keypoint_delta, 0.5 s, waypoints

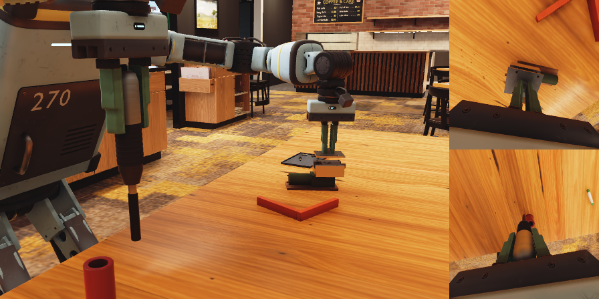R -114 90 517, 0 100 0, -49 0 -87, 32. L 261 266 1093, -1 100 0, -100 -1 5, 7. Base. Camera 369, 0 24 97, 100 1 0

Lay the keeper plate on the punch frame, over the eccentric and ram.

R500499500484500473515500529 L499520499507500500492499501 B500500500
